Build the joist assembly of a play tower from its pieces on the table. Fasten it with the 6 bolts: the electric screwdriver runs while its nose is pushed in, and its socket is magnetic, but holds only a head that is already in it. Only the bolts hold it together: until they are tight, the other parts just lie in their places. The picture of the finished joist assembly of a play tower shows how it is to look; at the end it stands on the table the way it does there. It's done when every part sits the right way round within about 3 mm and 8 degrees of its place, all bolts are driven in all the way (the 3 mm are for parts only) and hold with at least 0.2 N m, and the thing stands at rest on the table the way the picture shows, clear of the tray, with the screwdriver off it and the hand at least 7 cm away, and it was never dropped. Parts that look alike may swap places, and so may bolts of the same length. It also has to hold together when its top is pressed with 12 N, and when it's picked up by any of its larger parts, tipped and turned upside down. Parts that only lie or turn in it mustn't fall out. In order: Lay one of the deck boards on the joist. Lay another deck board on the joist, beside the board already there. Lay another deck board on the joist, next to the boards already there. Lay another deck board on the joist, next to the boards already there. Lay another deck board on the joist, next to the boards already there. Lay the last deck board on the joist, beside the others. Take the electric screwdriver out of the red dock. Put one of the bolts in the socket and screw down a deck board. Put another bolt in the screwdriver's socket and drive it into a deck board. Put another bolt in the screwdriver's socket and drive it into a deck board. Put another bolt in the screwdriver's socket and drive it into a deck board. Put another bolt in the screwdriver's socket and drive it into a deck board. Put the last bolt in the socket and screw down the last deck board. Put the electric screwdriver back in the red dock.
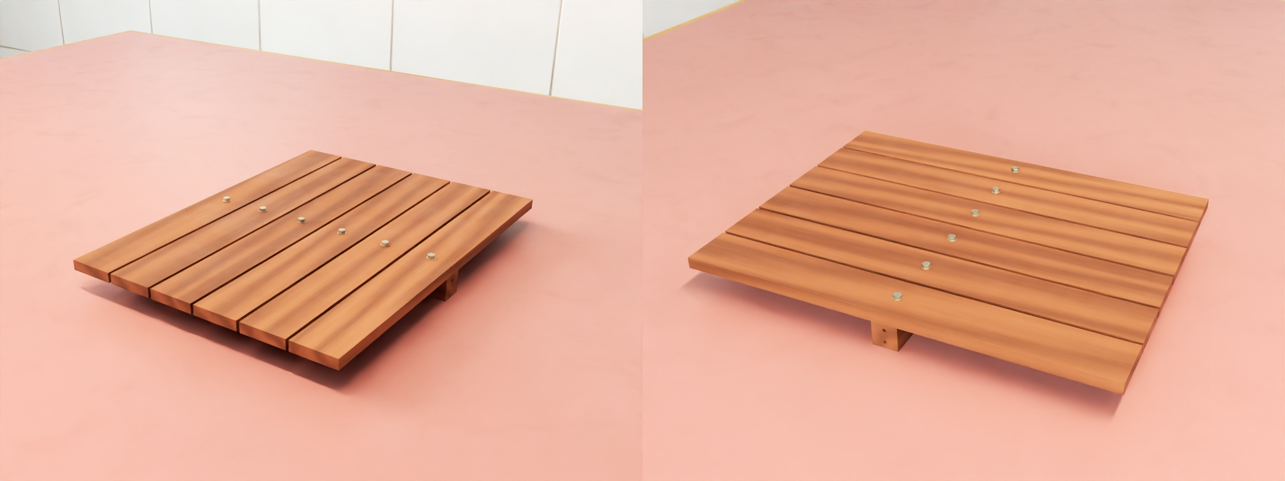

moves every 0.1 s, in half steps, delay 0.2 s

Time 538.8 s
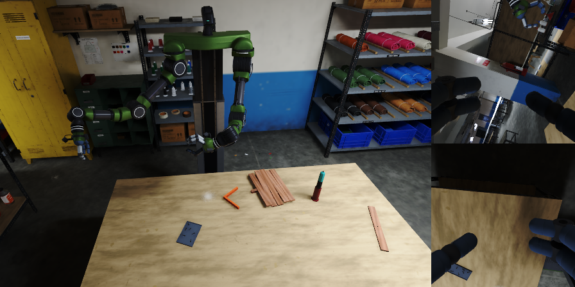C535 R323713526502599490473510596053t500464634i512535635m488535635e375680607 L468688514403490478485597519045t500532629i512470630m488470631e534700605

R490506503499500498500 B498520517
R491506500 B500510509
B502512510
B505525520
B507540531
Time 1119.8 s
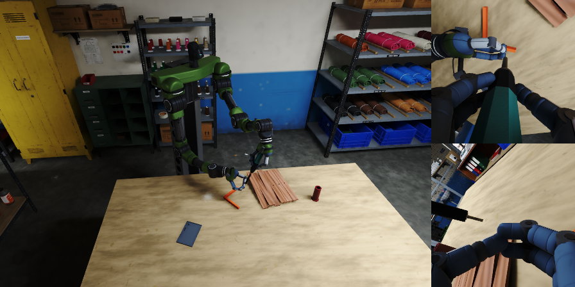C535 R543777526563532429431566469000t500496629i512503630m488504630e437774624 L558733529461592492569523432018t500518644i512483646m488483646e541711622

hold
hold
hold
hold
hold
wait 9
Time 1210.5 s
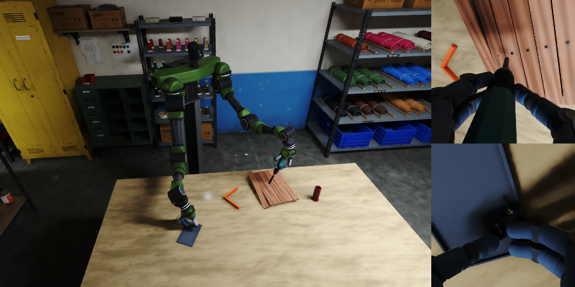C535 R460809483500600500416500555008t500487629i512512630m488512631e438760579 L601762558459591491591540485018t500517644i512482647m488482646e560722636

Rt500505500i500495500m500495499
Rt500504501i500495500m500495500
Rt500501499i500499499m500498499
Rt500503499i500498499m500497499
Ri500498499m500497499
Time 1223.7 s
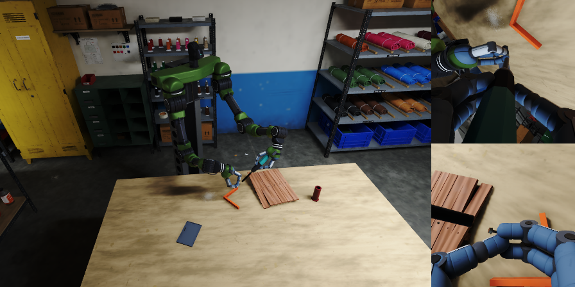C535 R534776531560573468430529435000t500497627i512503630m488502629e446771607 L566746544424559471565560453018t500517644i512482647m488482646e553731638

R508484503496502500500
R509484505496502500500
R509486505493502499500
R507488505
R505492506
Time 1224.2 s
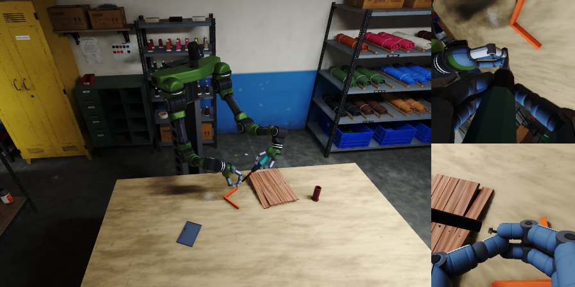C535 R536774531559573465429527435000t500497627i512503630m488502629e447771607 L566746544424559471565560453018t500517644i512482647m488482646e553731638

R506496504
R508502503
R503502505
R494498512
R491490509
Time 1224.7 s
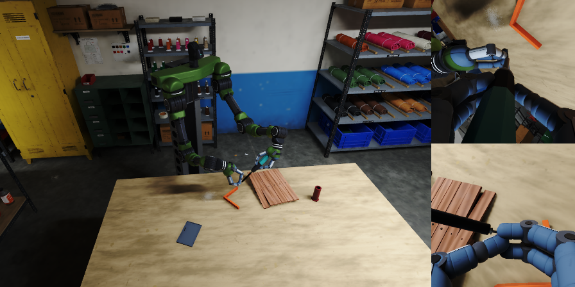C535 R537773531559572463428525435000t500497627i512503630m488502629e448771607 L566746544424559471565560453018t500517644i512482647m488482646e553731638

R491486500 L497496504
R498492492
R506500490
R509504500
R506504508
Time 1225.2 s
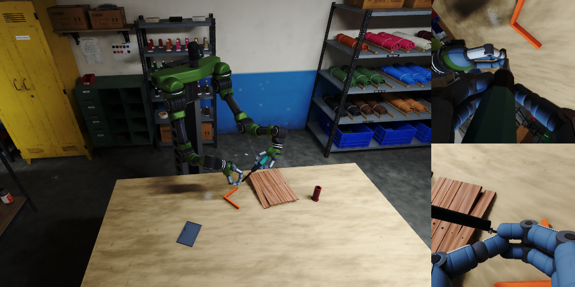C535 R536772531559572463429526435000t500497627i512503630m488502629e447771607 L565746544424559471565560453018t500517644i512482647m488482646e553731638

R500500513
R492492511
R493490503496504497500
R496492495491510495500
R504500494486514493500
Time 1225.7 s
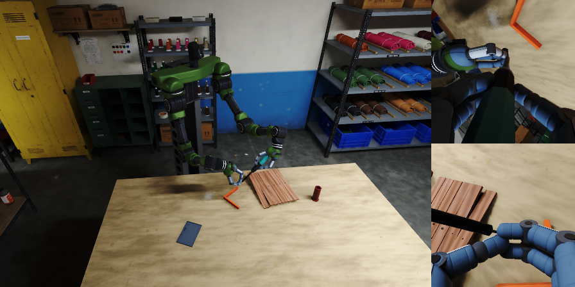C535 R537773532559572463429526435000t500497627i512503630m488502629e447771608 L565746544424559471565560453018t500517644i512482647m488482646e553731638

R508506498484514494500
R505506506487510495500
R499502512
R494496510504496500500 Lt500477489
R493490503514488507500
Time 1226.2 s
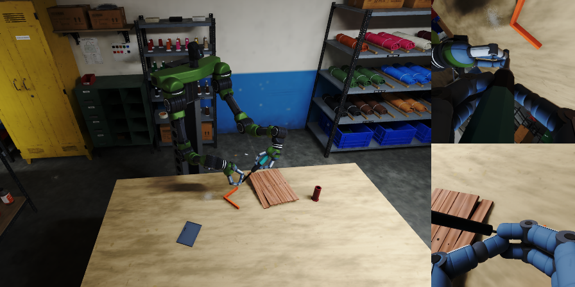C535 R538773531558566453424523439000t500497627i512503630m488502629e445772612 L565746544424559471565560453018t500517644i512482647m488482646e553731638

R496490495522480509500
R501494493526476512500
R503498496523478511500
R504500503518484509500
R499498507
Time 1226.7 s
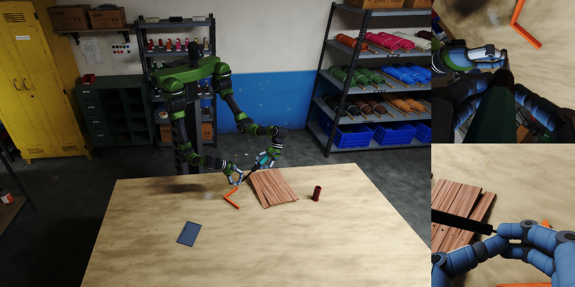C535 R537772531559572465429526435000t500497627i512503630m488502629e448770606 L565746544424559471565560453018t500517644i512482647m488482646e553731638

R495496509
R495494504495504498500
R498494501486512493500
R500496500485514492500
R502498504486512493500
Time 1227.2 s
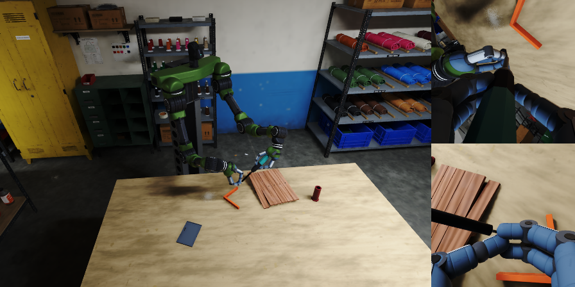C535 R537772532558577474432528432000t500497627i512503630m488502629e450769602 L565746544424559471565560453018t500517644i512482647m488482646e553731638

hold
hold
L499498503
hold
hold
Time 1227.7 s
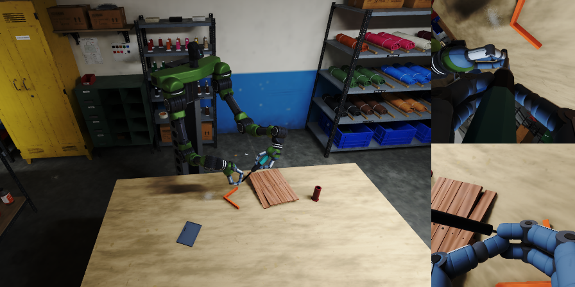C535 R537772532559572463428526435000t500497627i512503630m488502629e448770607 L565746544424559471565560453018t500517644i512482647m488482646e553731638

hold
hold
Rt500505497
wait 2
Rm500496498
hold
Rt500504498i500497498m500497498
R499498503t500502499i500498499m500498499
R498500501
Rt500501500i500499499m500499499
R496502500t500500501
R494502501i500499500
R493504499
R490506498i500499499m500499499
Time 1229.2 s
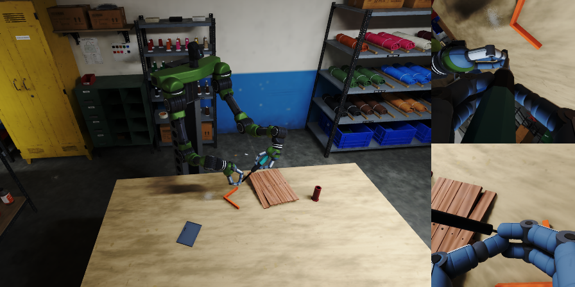C535 R537772531559572463429526435000t500497628i512503630m488504630e448770607 L565746544424559471565560453018t500517644i512482647m488482646e553731638

R488510497t500499500i500500499m500499500
R486514498t500502498i500498498m500496498
R487518500t500499500i500500499m500499500
R487518502t500501500i500499500m500499499
R488514503t500500501i500500501
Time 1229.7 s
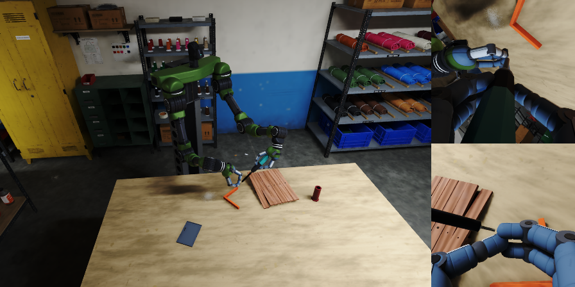C535 R535775530559572463428526435000t500497628i512503630m488504630e447771608 L565746544424559471565560453018t500517644i512482647m488482646e553731638

R493508503t500501500
Rt500499500
Ri500501500m500499500
R499498503
Rt500501500i500500499
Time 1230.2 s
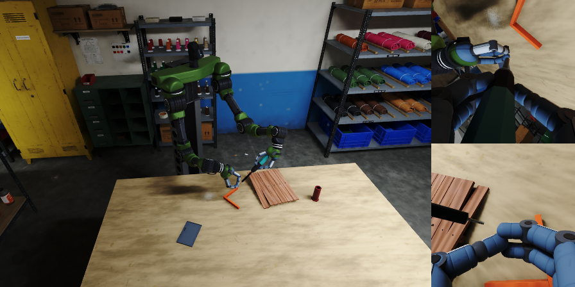C535 R533777530559572463428526435000t500496629i512503630m488504631e445771609 L565746544424559471565560453018t500517644i512482647m488482646e553731638

Rm500499499
Li500521491
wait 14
Lm500519493
hold
hold
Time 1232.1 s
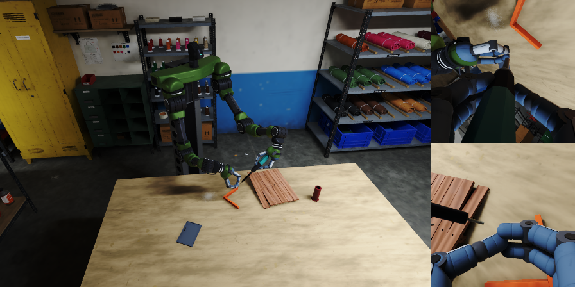C535 R533777531559572463428526435000t500496629i512503630m488504631e445771609 L565746544424559471565560453018t500517644i512482647m488482646e553731638

hold
hold
hold
hold
hold
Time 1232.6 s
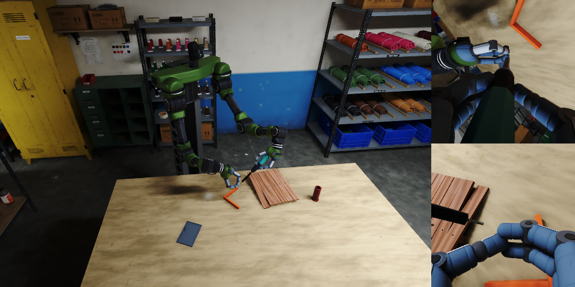C535 R533777531559572463428526435000t500496629i512503630m488504631e445771609 L565746544424559471565560453018t500517644i512482647m488482646e553731638

hold
hold
hold
hold
hold
Lm500520492
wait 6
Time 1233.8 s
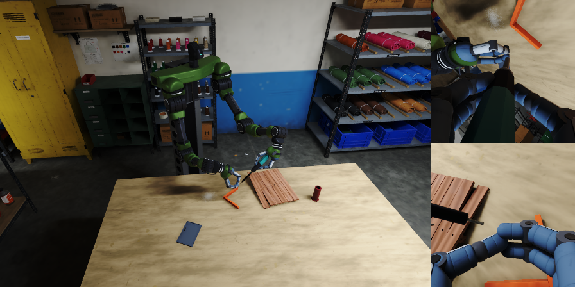C535 R533777531559572463428526435000t500496629i512503630m488504631e445771609 L565746544424559471565560453018t500517644i512482647m488482646e553731638

hold
hold
hold
hold
hold
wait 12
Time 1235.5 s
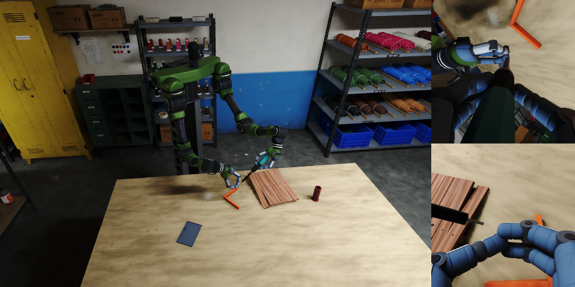C535 R533777531559572463428526435000t500496629i512503630m488504631e445771609 L565746544424559471565560453018t500517644i512482647m488482646e553731638

hold
hold
hold
hold
hold
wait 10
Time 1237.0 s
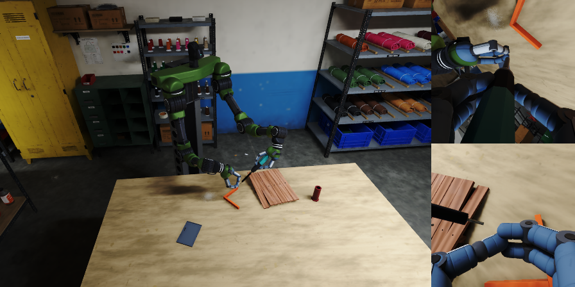C535 R533777531559572463428526435000t500496629i512503630m488504631e445771609 L565746544424559471565560453018t500517644i512482647m488482646e553731638

hold
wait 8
L500492504498500496500
L502480504495498489500
L505464506491496477500
L506444508486492467500
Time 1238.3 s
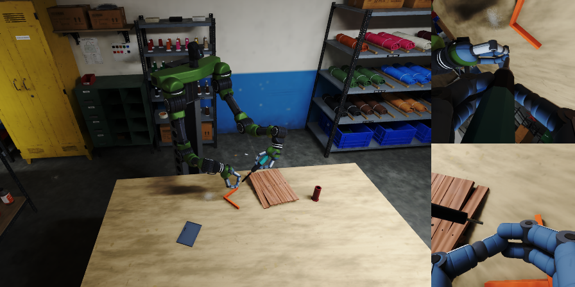C535 R533777530559572463428526435000t500496629i512503630m488504631e445771609 L566746544426560470566558452018t500517644i512482647m488482646e553732639

L510434511486490456500
L512436512489486450500
L518452514497482448500i500522491
L521478516506478453500
L527502518515476457500
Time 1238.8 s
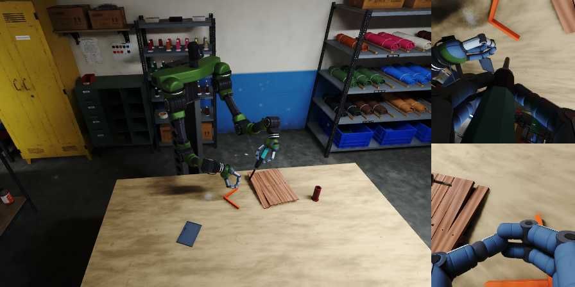C535 R533777531559572463428526435000t500496629i512503630m488504631e445771609 L568735545447575460582534454018t500517644i512482647m488482646e549735639

L527528520524474462500
L530550521535474466500
L527572520544478472500t500477490
L527582518550482479500
L523584516551486487500
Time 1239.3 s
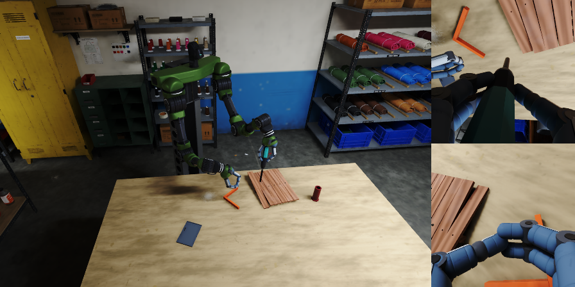C535 R533777531559572463428526435000t500496629i512503630m488504631e445771609 L575740548479592467596512473018t500517644i512482647m488482646e542737637

L519574511547490491500
L511558510535492494500t500477489
L505538506524496495500
L501518506
L500504504
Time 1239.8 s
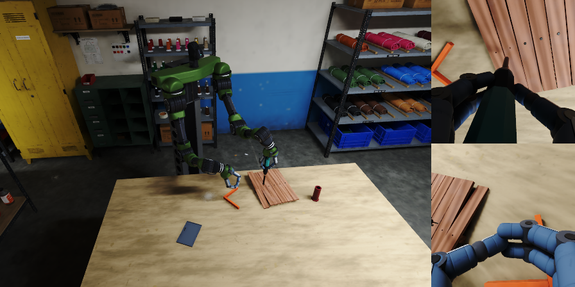C535 R533777530559572463428526435000t500496629i512503630m488504631e445771609 L580757551490599499598510486018t500517644i512482647m488482646e539730631

hold
hold
hold
hold
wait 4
R492498497500502500500t500499500
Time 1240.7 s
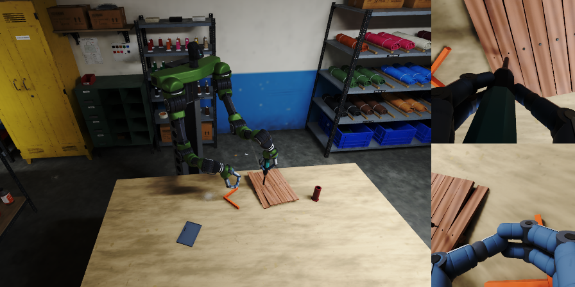C535 R533777530559572463428526435000t500496629i512503630m488504631e445771609 L580758552490600501599510486018t500517644i512482647m488482646e539730631

R478500486501506502500t500497500i500503501m500502500
R455502471500510504500t500493501i500507501m500506500
R431508453501516506500t500488501i500513501m500512500
R414512441502520508500t500493500i500507500m500506500
R401516432502522508500t500489500i500512500m500511500
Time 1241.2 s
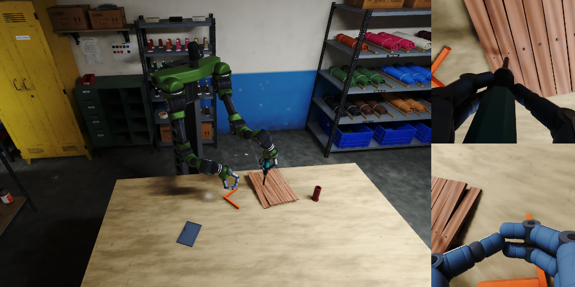C535 R529778527557573461426525438000t500492629i512507630m488507631e445771609 L580758552490600501599510486018t500517644i512482647m488482646e539730631

R400516430503524510500t500495500i500505500m500505500
R403512431503522510500t500488500i500512500m500512500
R407508436504522509500t500495500i500505500m500506500
R410508437504522509500t500489500i500512500m500512500
R408510438504522509500t500496500i500505500m500505500
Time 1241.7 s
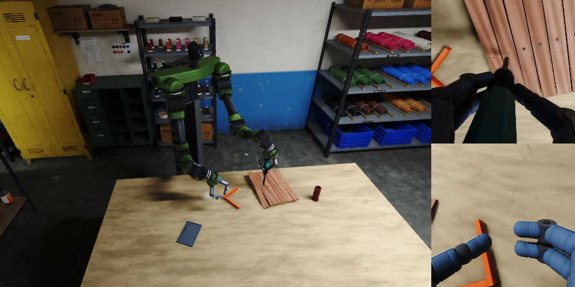C535 R508781512545577455415521451026t500478630i512521631m488521631e441771607 L580758552490600501599510486018t500517644i512482647m488482646e539730631

R405512435507522510500t500488504i500512504m500512504
R403514431507522510500t500495500i500505500m500505500
R404514433509520509500t500488510i500512510m500512510
R406512434509520509500t500497502i500503502m500503502
R406512429511518508500t500494510i500506510m500506510
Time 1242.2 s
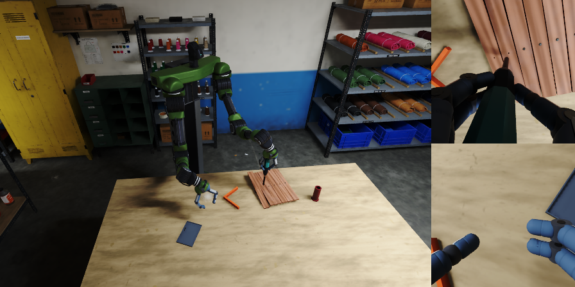C535 R487784497533582452407518466049t500466632i512533633m488532633e439769600 L580758552490600501599510486018t500517644i512482647m488482646e539730631

R406510428513518509500t500495507i500503506m500503506
R406508428513518509500t500494507i500504506m500504506
R415506439512516507500i500503503m500503503
R434504454510514506500
R456502472
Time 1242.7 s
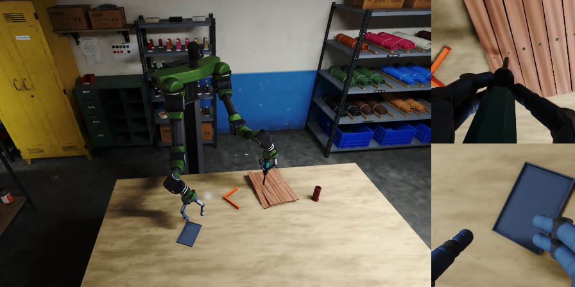C535 R467788482522588457403514480067t500456643i512541644m488541644e435765587 L580758552490600501599510486018t500517644i512482647m488482646e539730631

R476500487504504503500
hold
hold
hold
hold
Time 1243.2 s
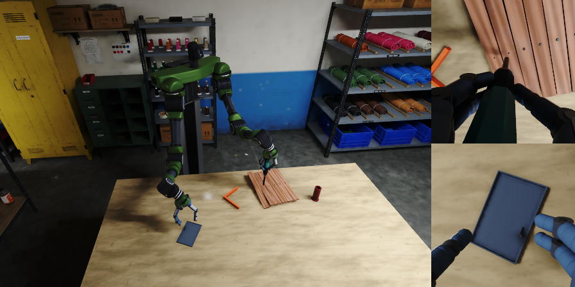C535 R459789476518590460402513486070t500456644i512543645m488543645e433761581 L580758552490600501599510486018t500517644i512482647m488482646e539730631

hold
hold
hold
hold
hold
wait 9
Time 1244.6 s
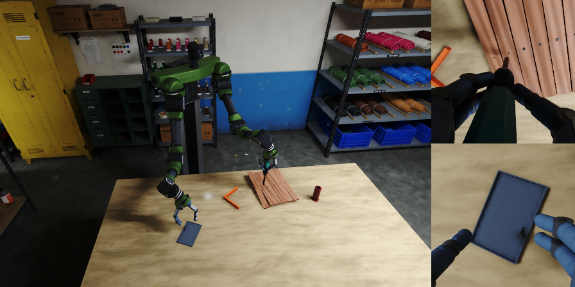C535 R459789476518590460402513486070t500456644i512543645m488543645e433761581 L580758552490600501599510486018t500517644i512482647m488482646e539730631

hold
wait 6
Li500521491
hold
hold
hold
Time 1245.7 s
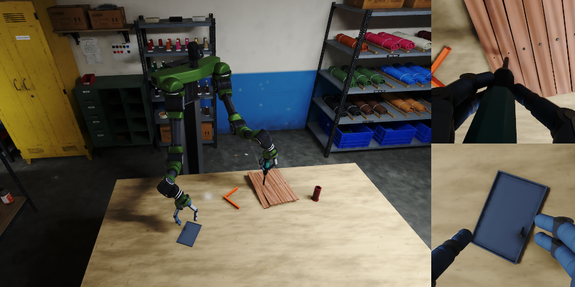C535 R459789476518590460402513486070t500456644i512543645m488543645e433761581 L580758552490600501599510486018t500517644i512482647m488482646e539730631

hold
hold
hold
hold
hold
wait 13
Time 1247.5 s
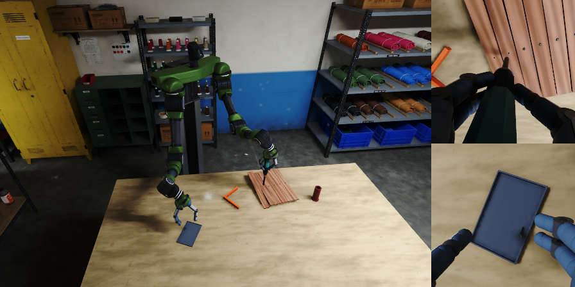C535 R459789476518590460402513486070t500456644i512543645m488543645e433761581 L580758552490600501599510486018t500517644i512482647m488482646e539730631

hold
hold
hold
hold
hold
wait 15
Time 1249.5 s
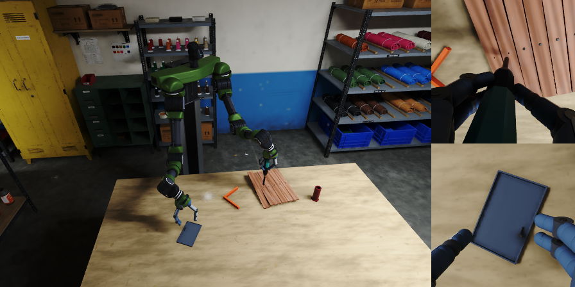C535 R459789476518590460402513486070t500456644i512543645m488543645e433761581 L580758552490600501599510486018t500517644i512482647m488482646e539730631

hold
hold
hold
hold
hold
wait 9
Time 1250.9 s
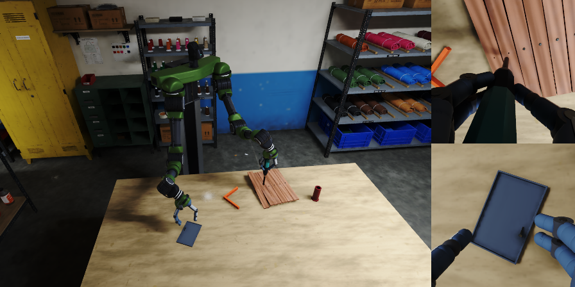C535 R459789476518590460402513486070t500456644i512543645m488543645e433761581 L580758552490600501599510486018t500517644i512482647m488482646e539730631

hold
hold
hold
hold
hold
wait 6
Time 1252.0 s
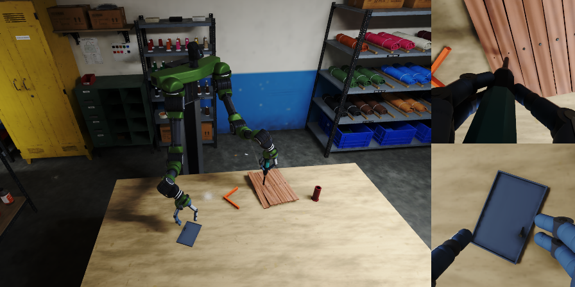C535 R459789476518590460402513486070t500456644i512543645m488543645e433761581 L580758552490600501599510486018t500517644i512482647m488482646e539730631

hold
hold
hold
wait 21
L500498504
L501502506
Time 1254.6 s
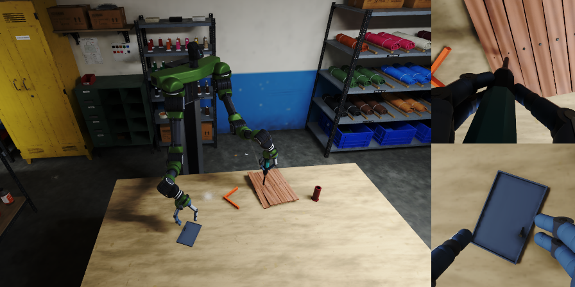C535 R459789476518590460402513486070t500456644i512543645m488543645e433761581 L580758552490600501599510486018t500517644i512482647m488482646e539730631

L502506508
L503508510
L503508510
L503508510
L503508510
L502508508
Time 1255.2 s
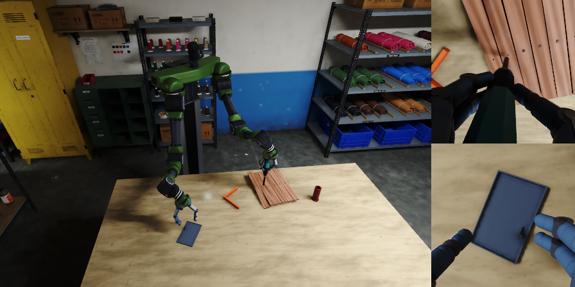C535 R459789476518590460402513486070t500456644i512543645m488543645e433761581 L580760553490600501599510486018t500517644i512482647m488482646e539731632

L501508506
L500508504
L499508503
L499506503
L499496503
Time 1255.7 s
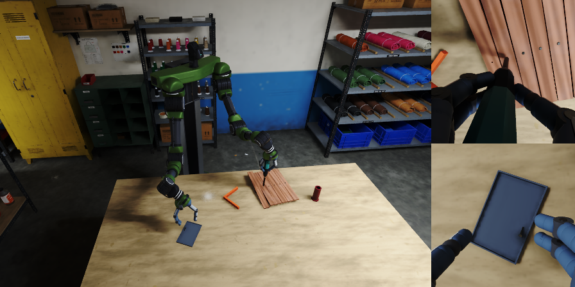C535 R459789476518590460402513486070t500456644i512543645m488543645e433761581 L580763553490600501599510486018t500517644i512482647m488482646e539733633

hold
hold
hold
hold
hold
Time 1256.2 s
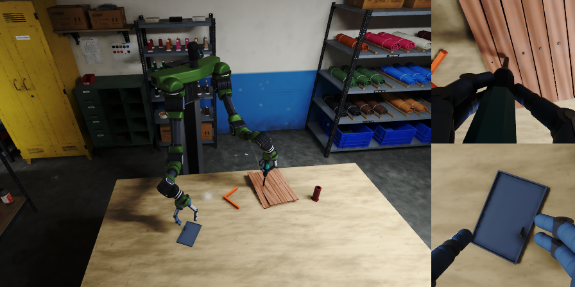C535 R459789476518590460402513486070t500456644i512543645m488543645e433761581 L580763553490600501599510486018t500517644i512482647m488482646e539732633

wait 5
L500494504
L499490503
L499486503
L501482502
L502484504
L502488504
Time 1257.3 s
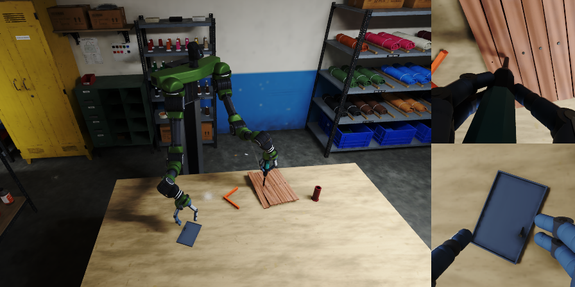C535 R459789476518590460402513486070t500456644i512543645m488543645e433761581 L580762553490600501599510486018t500517644i512482647m488482646e539732632

hold
hold
hold
hold
hold
